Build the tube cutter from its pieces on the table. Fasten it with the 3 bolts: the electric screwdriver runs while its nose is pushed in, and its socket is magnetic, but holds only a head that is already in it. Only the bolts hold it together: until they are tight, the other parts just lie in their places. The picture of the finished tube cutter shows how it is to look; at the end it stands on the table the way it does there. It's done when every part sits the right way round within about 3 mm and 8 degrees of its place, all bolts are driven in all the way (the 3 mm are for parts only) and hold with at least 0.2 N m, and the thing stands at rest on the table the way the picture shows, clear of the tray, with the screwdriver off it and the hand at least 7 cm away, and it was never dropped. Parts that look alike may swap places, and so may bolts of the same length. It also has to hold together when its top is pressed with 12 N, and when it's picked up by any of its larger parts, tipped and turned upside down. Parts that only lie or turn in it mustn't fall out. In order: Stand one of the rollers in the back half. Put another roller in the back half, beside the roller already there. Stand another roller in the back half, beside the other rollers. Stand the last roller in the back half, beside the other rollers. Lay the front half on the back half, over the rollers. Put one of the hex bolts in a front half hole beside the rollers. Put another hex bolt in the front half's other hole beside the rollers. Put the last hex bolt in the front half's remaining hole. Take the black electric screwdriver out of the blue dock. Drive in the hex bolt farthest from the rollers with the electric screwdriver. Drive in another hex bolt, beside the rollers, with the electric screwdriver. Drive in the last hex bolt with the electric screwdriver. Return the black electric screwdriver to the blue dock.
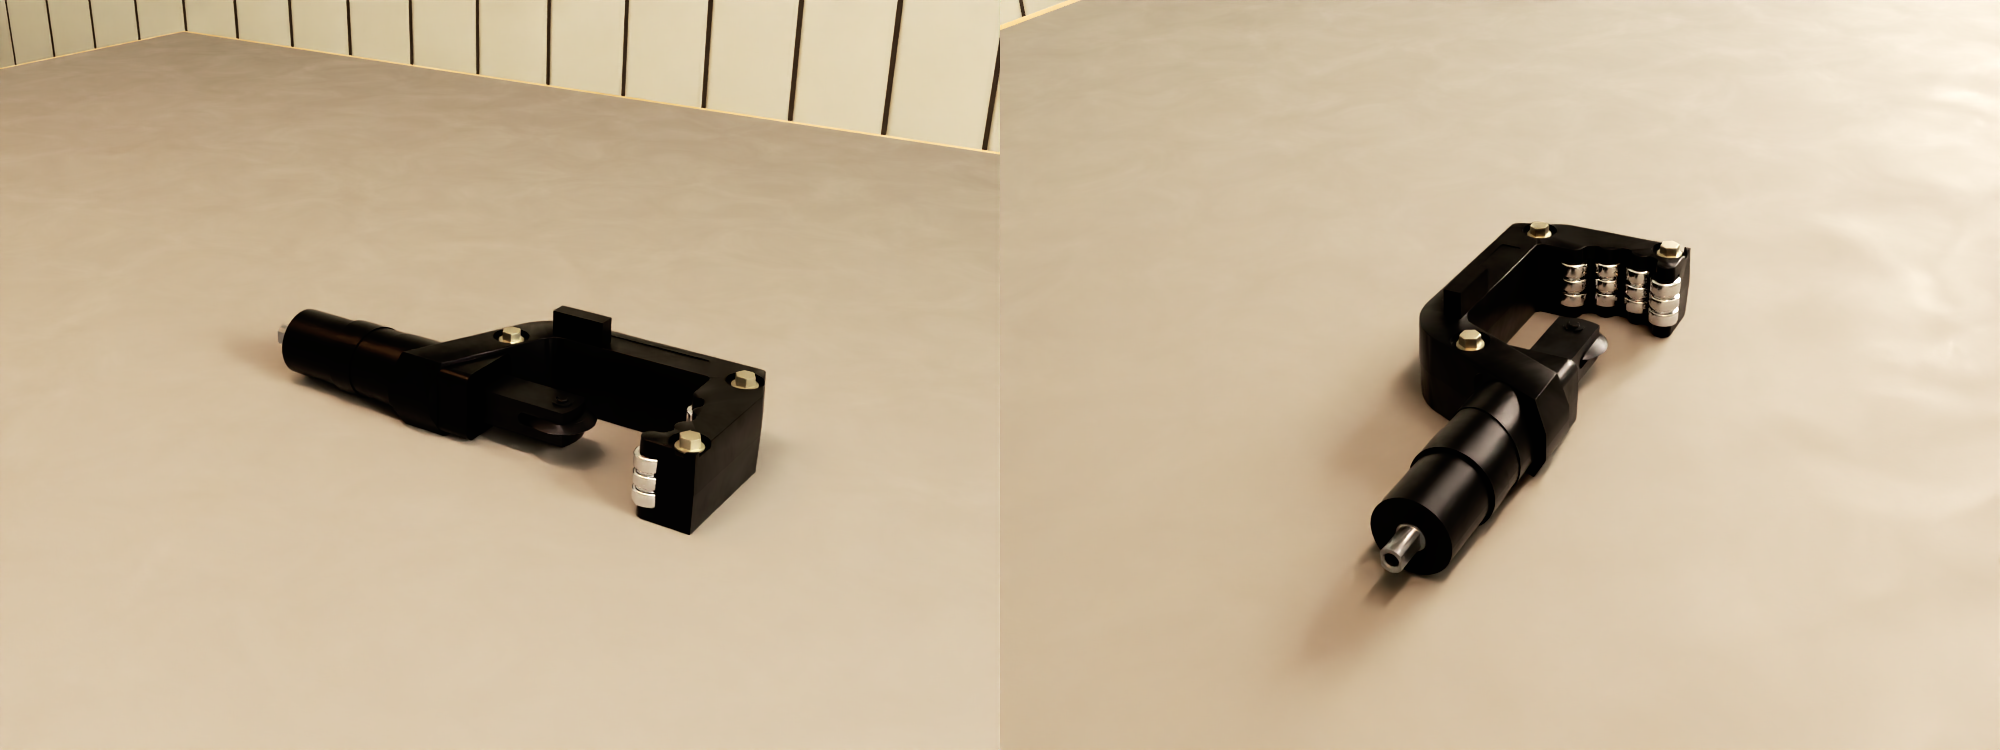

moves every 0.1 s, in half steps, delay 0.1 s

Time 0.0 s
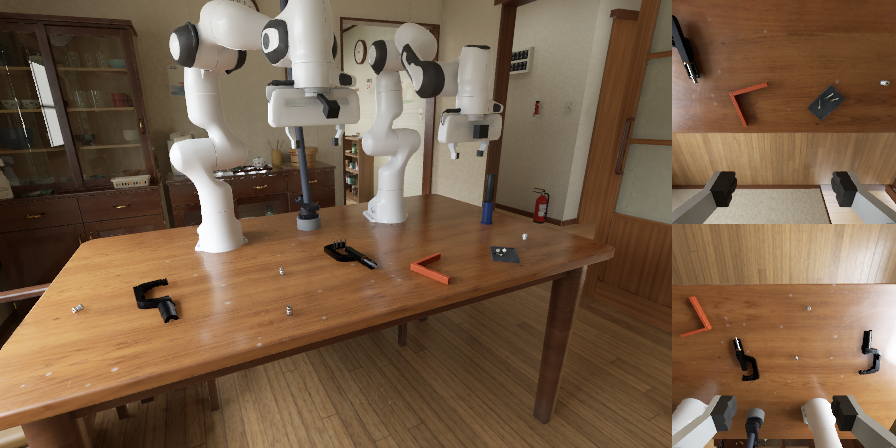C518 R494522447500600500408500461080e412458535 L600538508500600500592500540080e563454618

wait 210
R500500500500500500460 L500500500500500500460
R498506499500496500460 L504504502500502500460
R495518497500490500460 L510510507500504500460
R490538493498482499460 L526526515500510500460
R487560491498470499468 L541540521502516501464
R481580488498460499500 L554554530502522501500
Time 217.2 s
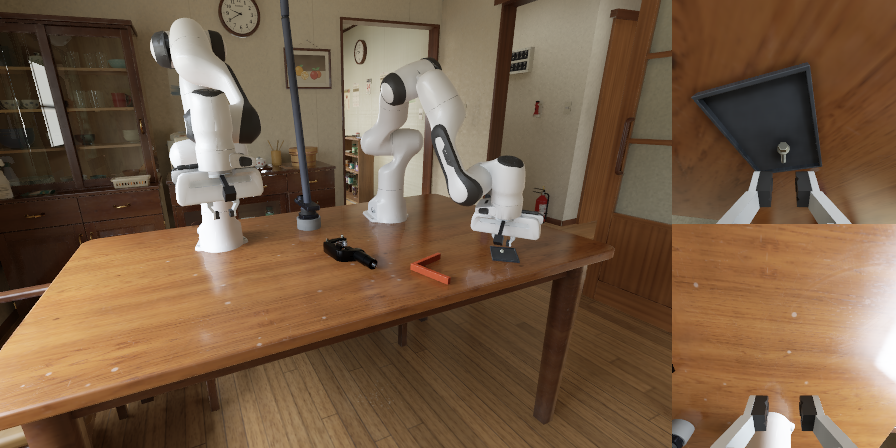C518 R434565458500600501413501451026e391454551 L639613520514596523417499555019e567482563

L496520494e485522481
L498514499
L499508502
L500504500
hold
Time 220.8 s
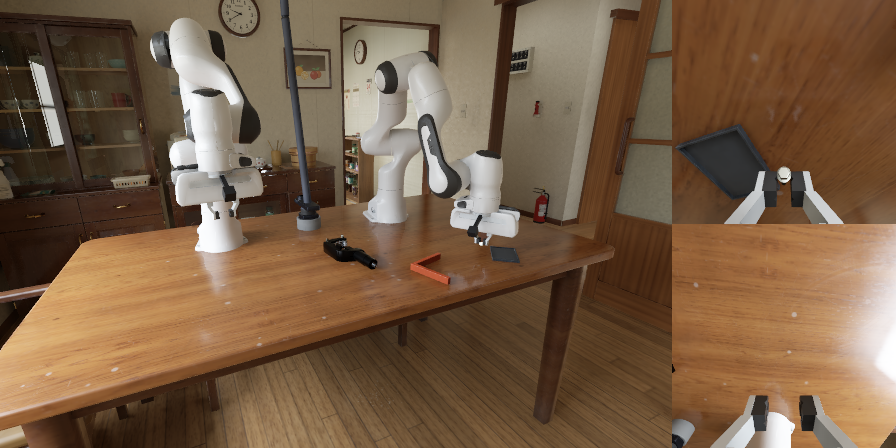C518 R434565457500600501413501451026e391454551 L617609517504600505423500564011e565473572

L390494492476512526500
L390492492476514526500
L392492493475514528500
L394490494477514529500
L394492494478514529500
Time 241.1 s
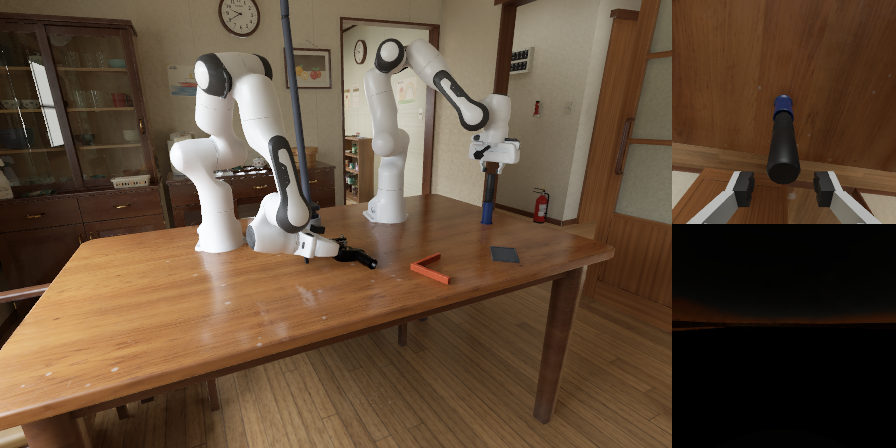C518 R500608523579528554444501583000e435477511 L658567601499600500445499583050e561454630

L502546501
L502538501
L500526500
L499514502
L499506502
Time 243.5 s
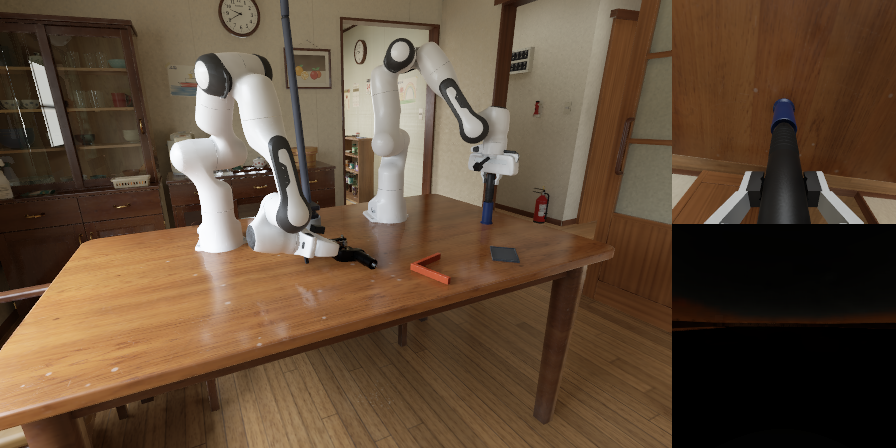C518 R500608523579528554444501583000e435477511 L658577601500600500445500583032e569454626

L501448503
L500434500
L500428500
L501426498
L498430495500502500500
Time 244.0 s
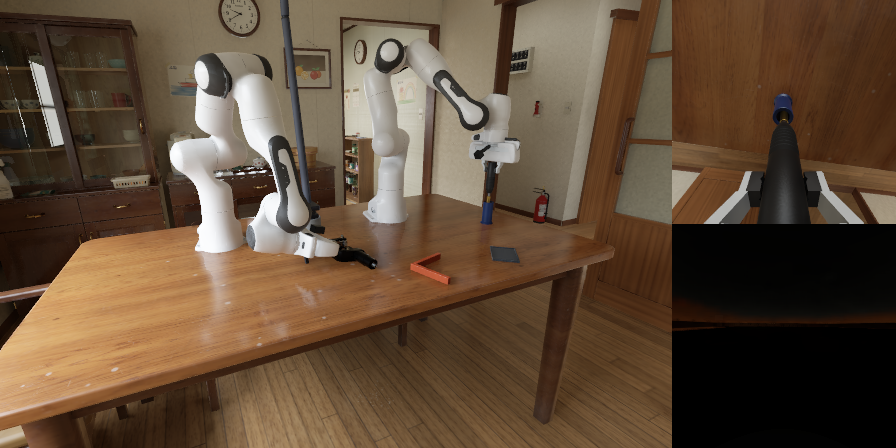C518 R500608523579528554444501583000e435477511 L658564602500600500445500583032e559454631

L491438487500506500500
L482452473500512500500
L470470453500522500500
L459488435500530500500
L447502422500536500500
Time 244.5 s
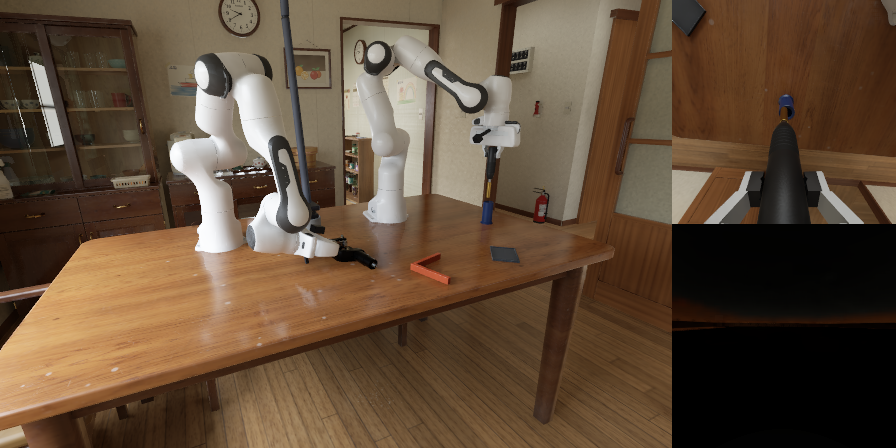C518 R500608523579528554444501583000e435477511 L655550596500600500453500588032e550455635

L441510417500540500500
L438512413499542502500
L437512412499540502500
L433514415500540500500
L431514418500542500500
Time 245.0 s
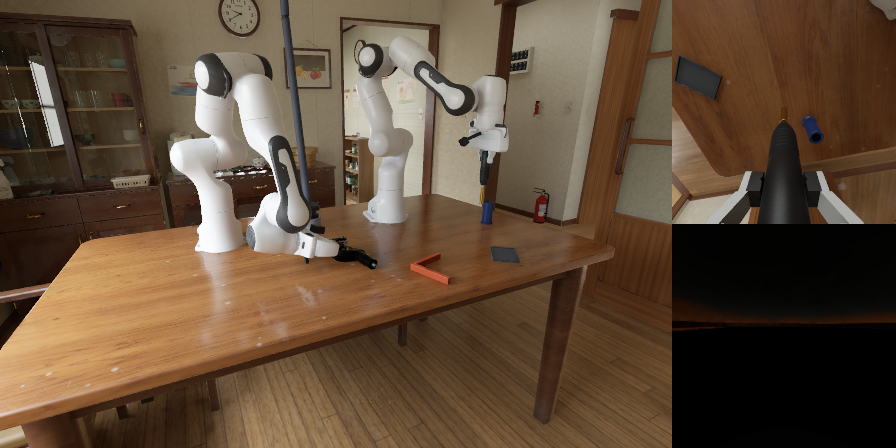C518 R500608523579528554444501583000e435477511 L639552574500600501486499599032e548456637

L426512425499542502500
L422510427499542502500
L421508429499540502500
L421508431499540502500
L419506430500542500500
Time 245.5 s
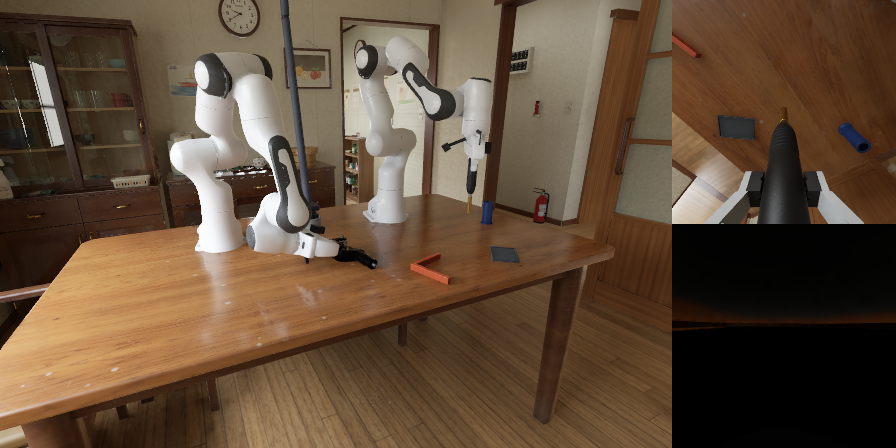C518 R500608523579528554444501583000e435477511 L620556555500600501524499597032e549456638

L416506431498542499500
L416506435499542502500
L413506441499542502500
L410504443499540502500
L404502445499540502500
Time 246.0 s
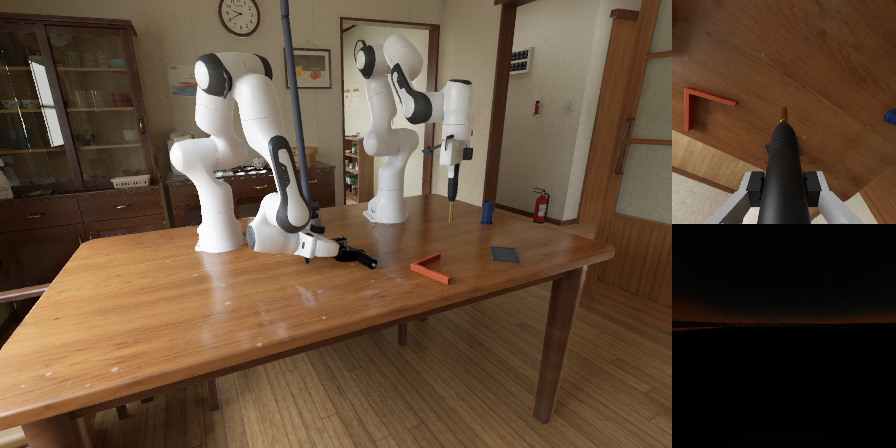C518 R500608523579528554444501583000e435477511 L598558538500600501559499581032e553455635

L403504449499542502500
L401506448500542500500
L401508452500542500500
L401506457499542502500
L400506463499540502500
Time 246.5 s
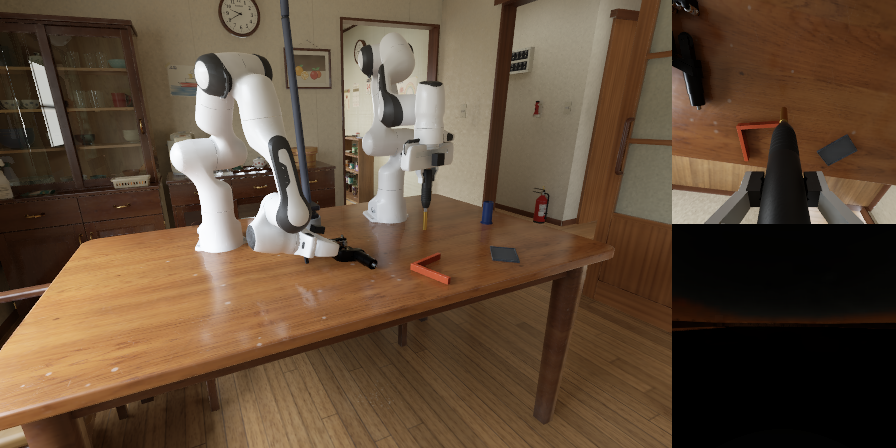C518 R500608523579528554444501583000e435477511 L572559525501600501585498553032e555454629

L397506468499540502500
L396506475499542502500
L395504481499542502500
L394504485500540500500
L393502486497540501500
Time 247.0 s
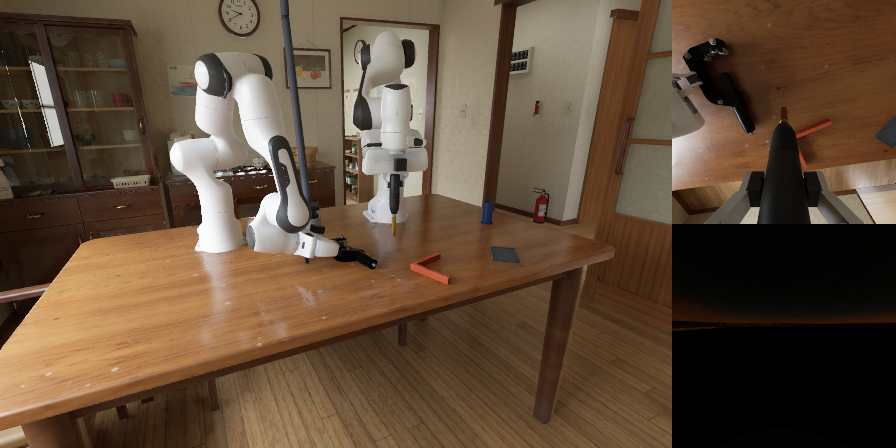C518 R500608523579528554444501583000e435477511 L545561517500600501598499518032e555454622

R496514503 L394504487499542502500
L398506489499540502500
L408506487500536500500
L423504488499530502500
R498514504 L446504491499520502500
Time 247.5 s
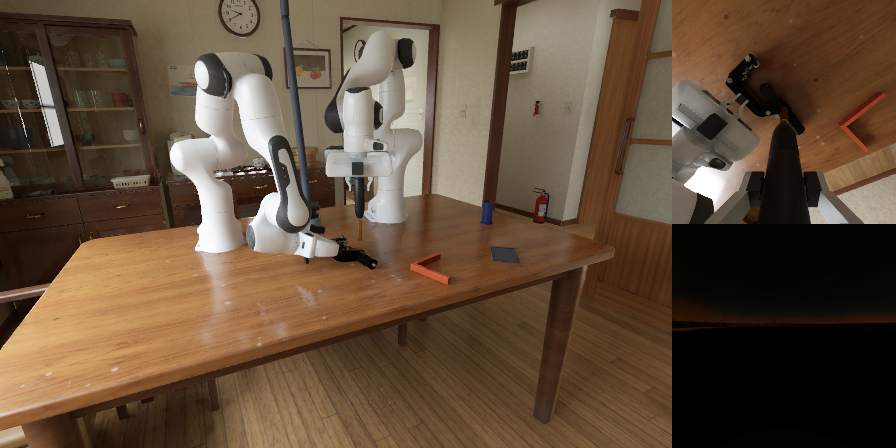C518 R500608523579528554444501583000e435477511 L519562514501600500598499482032e553455613

L468502493499512502500
hold
L496498498
hold
hold
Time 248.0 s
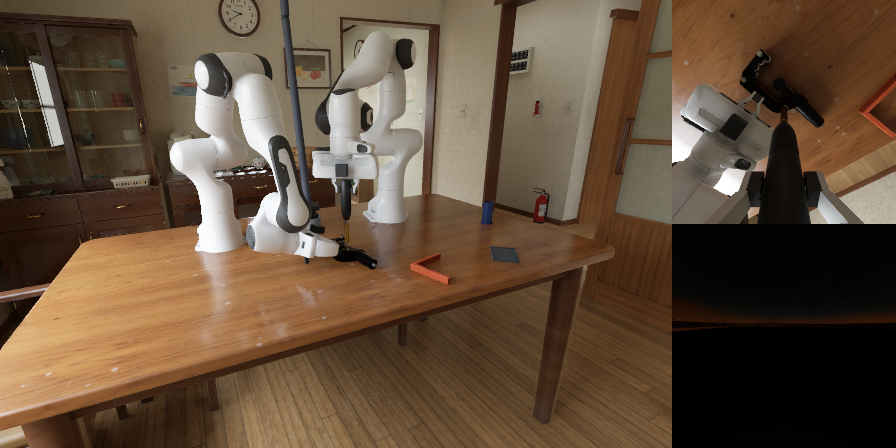C518 R500608523579528554444501583000e435477511 L510563513500600500596500472032e552456609

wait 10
L500500500
L501504498
L503510495
L504512496
L502512496
L500512500
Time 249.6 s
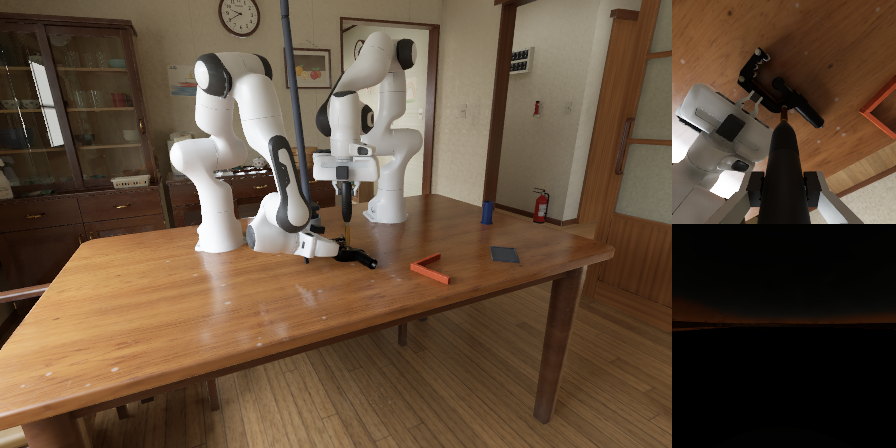C518 R500608523579528554444501583000e435477511 L511565512500600500596500472032e553456607

L499514502
L500514500
L500514500
L500512500
L500512500
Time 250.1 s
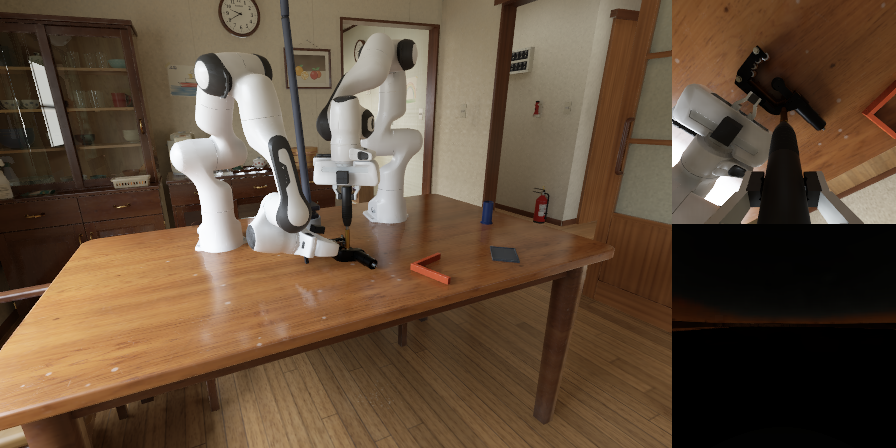C518 R500608523579528554444501583000e435477511 L511568512500600500596500472032e553457605

L500506500
L502508501
L501510503
hold
L501508503
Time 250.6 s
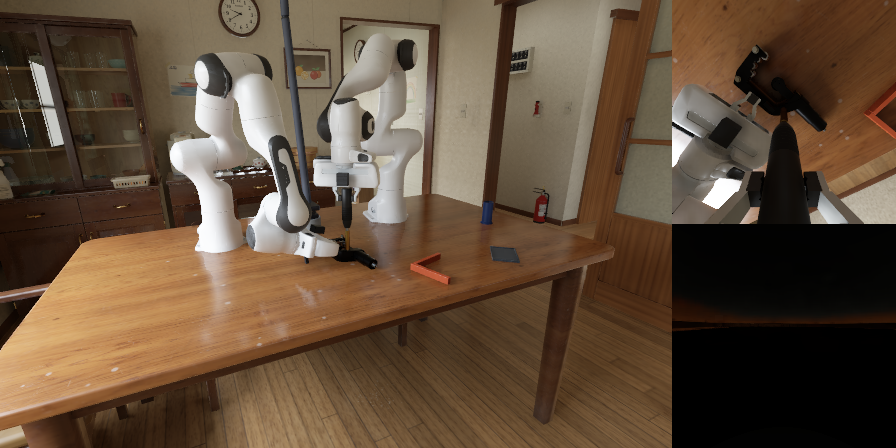C518 R500608523579528554444501583000e435477511 L511569512500600500596500472032e553457604

L502510501
hold
L500510500
hold
L501510503
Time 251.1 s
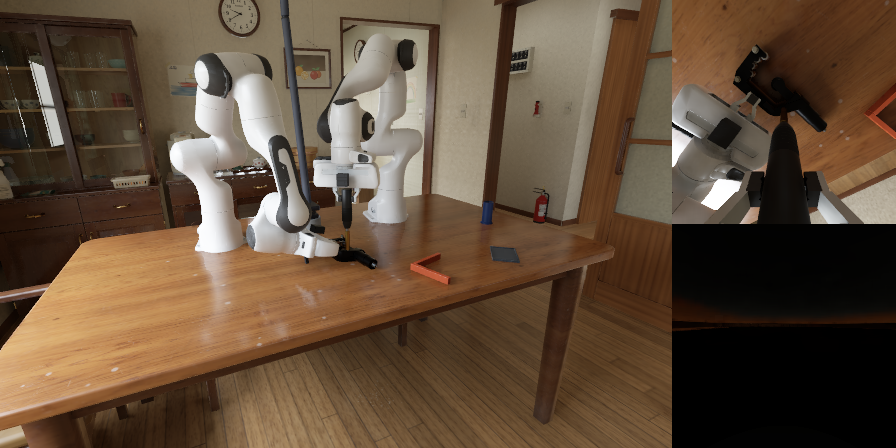C518 R500608523579528554444501583000e435477511 L511570512500600500596500472032e553457604

L501510503
hold
hold
L502510501
hold
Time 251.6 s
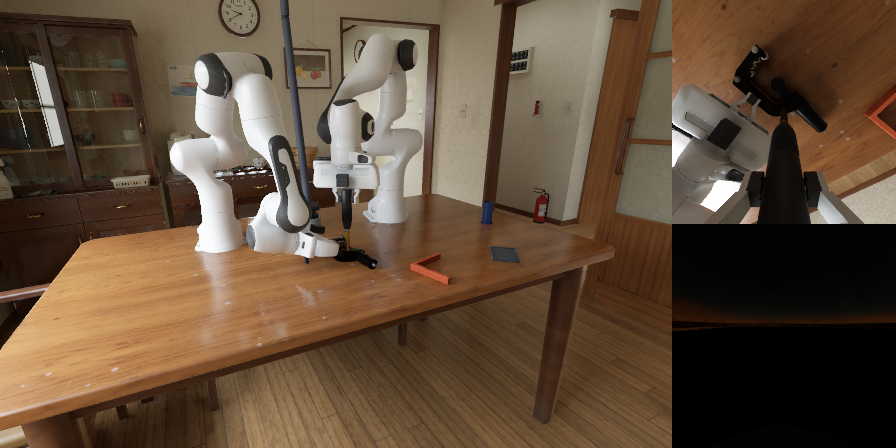C518 R500608523579528554444501583000e435477511 L511570512500600500596500472032e553457603

L502510501
L501510503
L501510503
hold
hold
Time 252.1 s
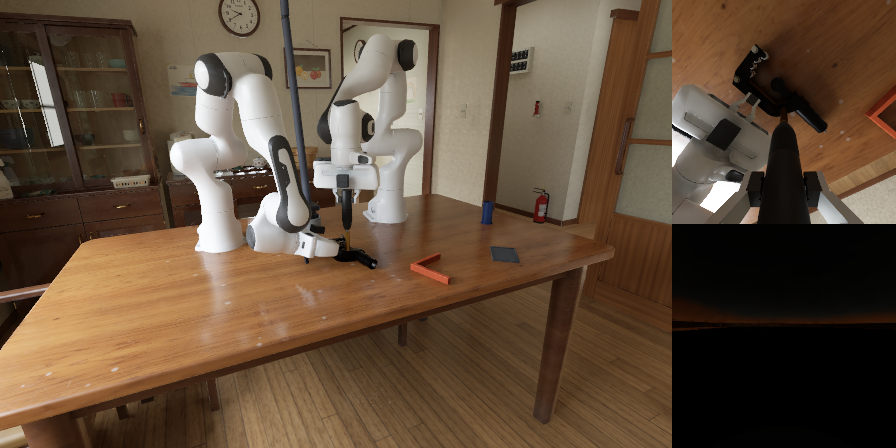C518 R500608523579528554444501583000e435477511 L511571512500600500596500472032e553457603

L500510500
hold
L501510503
L501510503
hold
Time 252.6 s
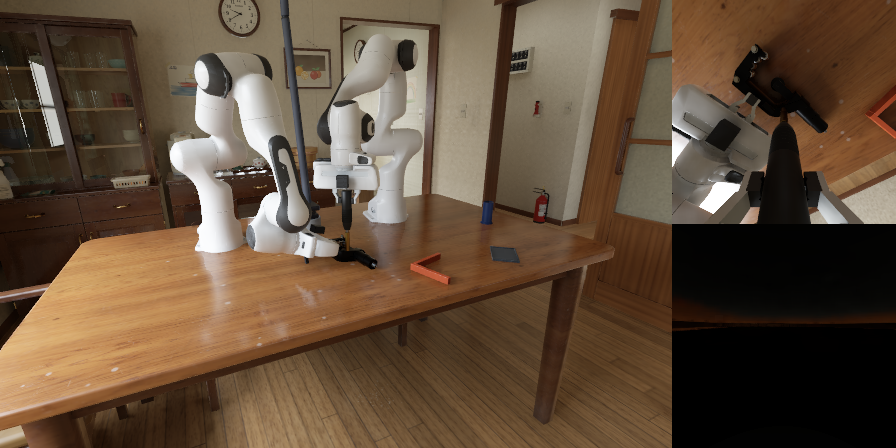C518 R500608523579528554444501583000e435477511 L511571512500600500596500472032e553457603

hold
L502510501
hold
L501512503
hold
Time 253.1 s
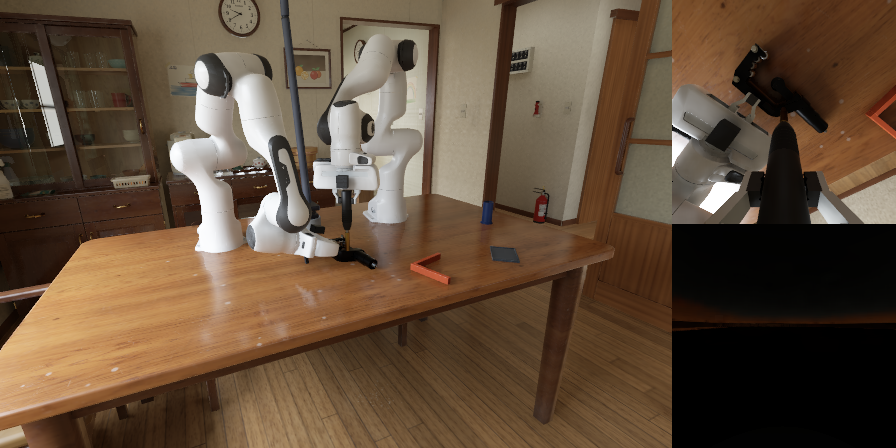C518 R500608523579528554444501583000e435477511 L511571512500600500596500472032e553457603

hold
hold
hold
hold
hold
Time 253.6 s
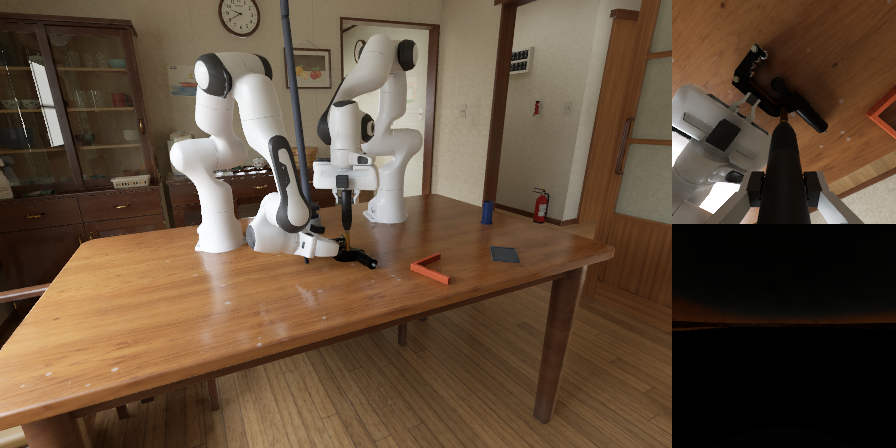C518 R500608523579528554444501583000e435477511 L511571512500600500596500472032e553457603

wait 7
L502510501
L502508501
L502504501
L502498501
L501492503
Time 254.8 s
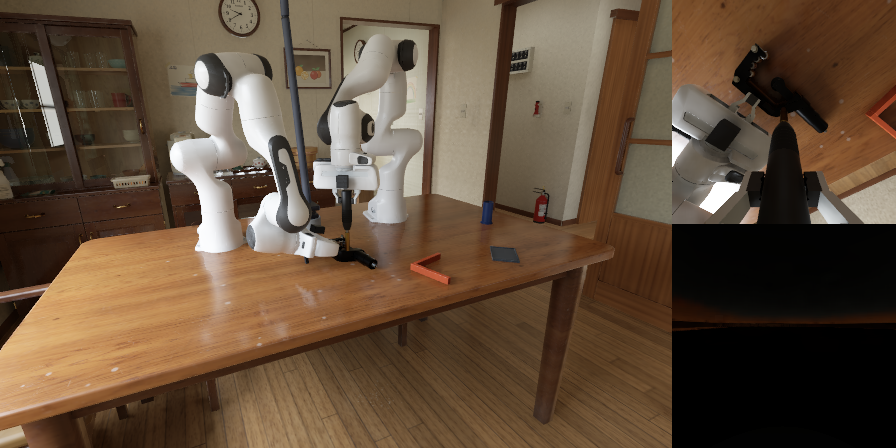C518 R500608523579528554444501583000e435477511 L511571512500600500596500472032e553457603

L501486507
L499480520
L495476542
L489478566
L486482587
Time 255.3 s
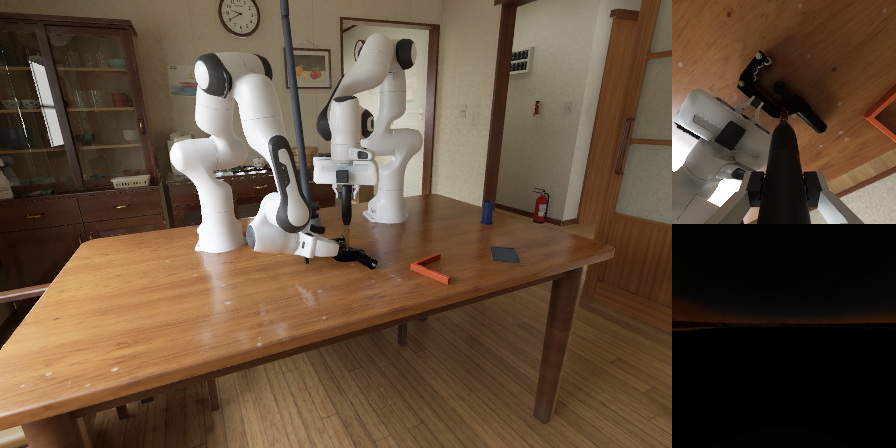C518 R500608523579528554444501583000e435477511 L511567516500600500596500472032e552456609

L485482596
L489484593
L492486579
L495492555
L495494531
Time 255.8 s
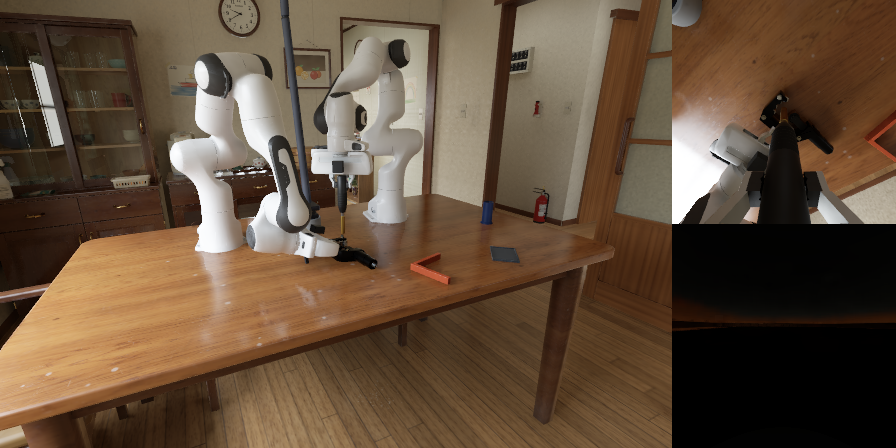C518 R500608523579528554444501583000e435477511 L507564539500600499596500472032e552455633

L498496513
hold
L500498500
hold
hold
hold
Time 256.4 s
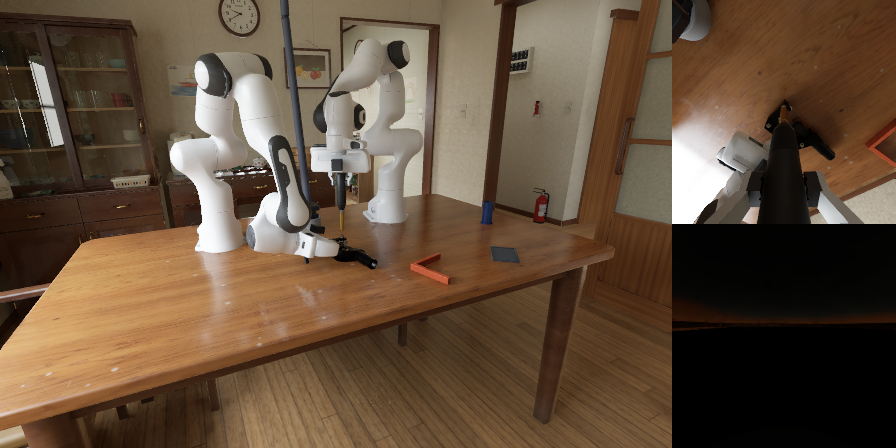C518 R500608523579528554444501583000e435477511 L507563543500600500596500472032e553455637

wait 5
L500502500
L501508498
L501512498
L500512500
L500512500
L500512500
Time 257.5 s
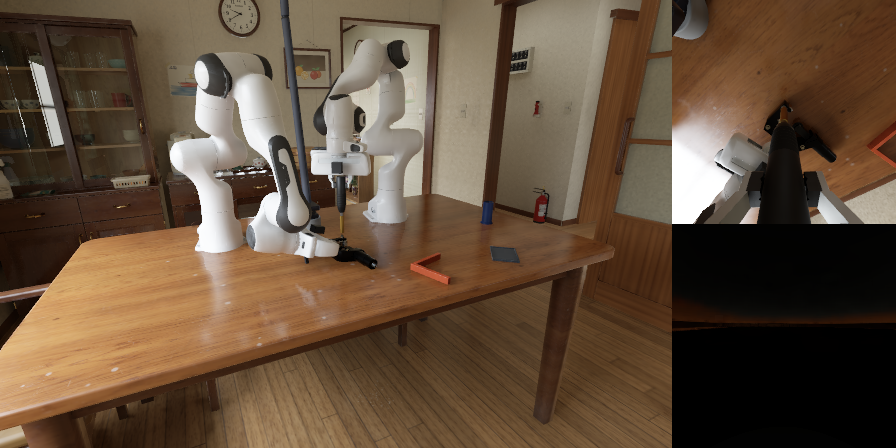C518 R500608523579528554444501583000e435477511 L507566543500600500596500472032e552455635

L500512500
L500512500
L500512500
L500512500
L499512502
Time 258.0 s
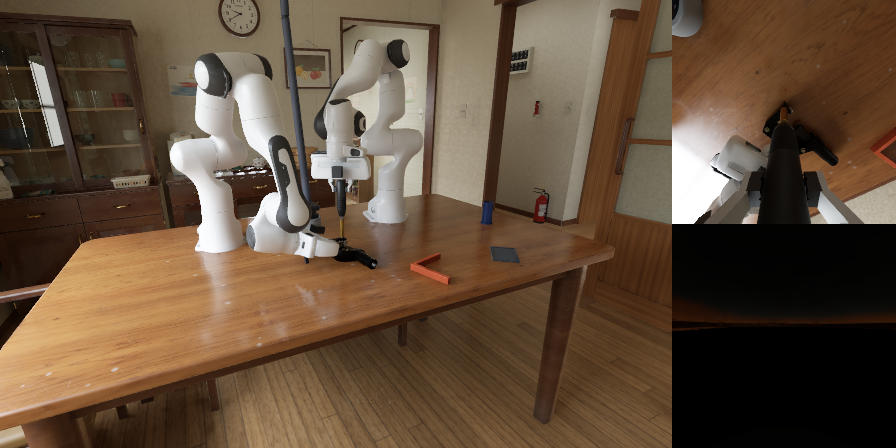C518 R500608523579528554444501583000e435477511 L507569542500600500596500472032e552455632

L499512502
hold
L502508501
hold
L501510503
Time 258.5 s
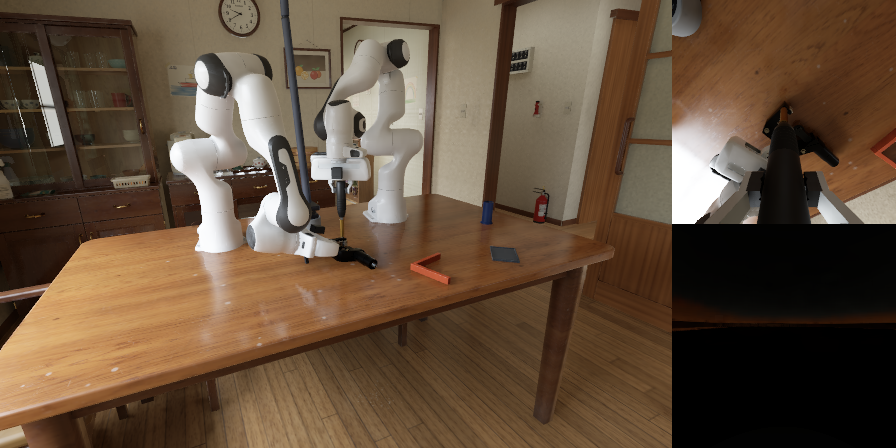C518 R500608523579528554444501583000e435477511 L507570542500600500596500472032e551455631

hold
hold
hold
L502510501
hold
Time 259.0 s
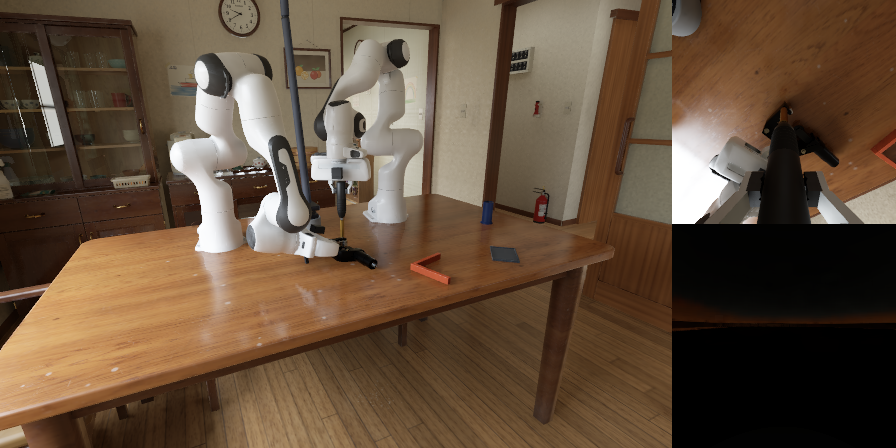C518 R500608523579528554444501583000e435477511 L507570542500600500596500472032e551455631

L499510502
hold
hold
L502510501
hold
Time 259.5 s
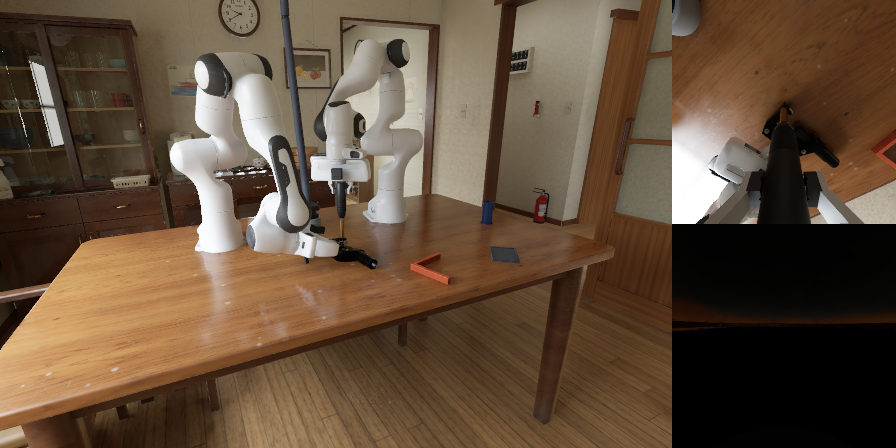C518 R500608523579528554444501583000e435477511 L507571542501600500596499472032e551455631

hold
L501510503
hold
hold
hold
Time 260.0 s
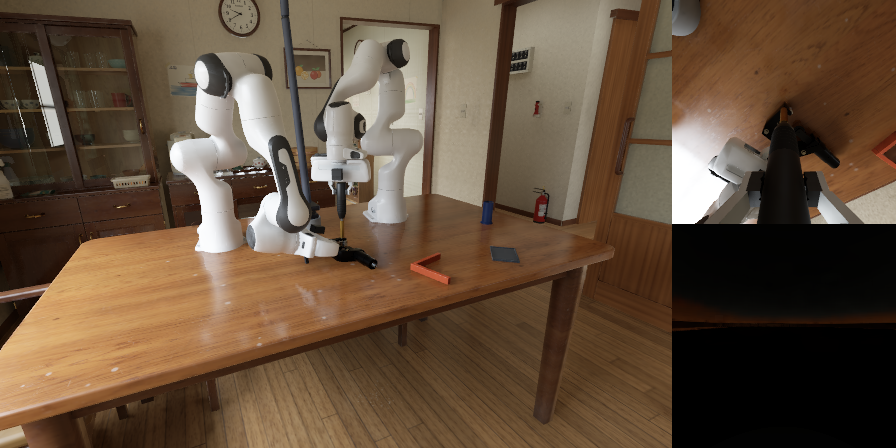C518 R500608523579528554444501583000e435477511 L507571542500600500596500472032e551455630

L501510503
hold
hold
L499510502
hold
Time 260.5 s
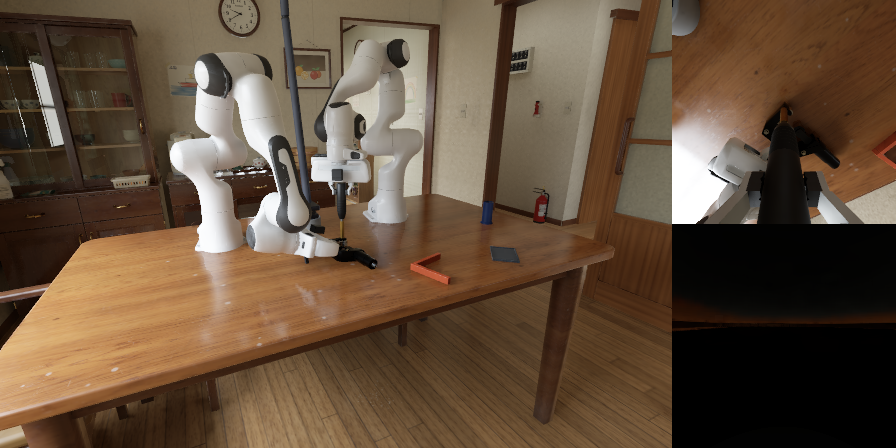C518 R500608523579528554444501583000e435477511 L507571542500600500596500472032e551455630

hold
hold
L501510503
hold
hold
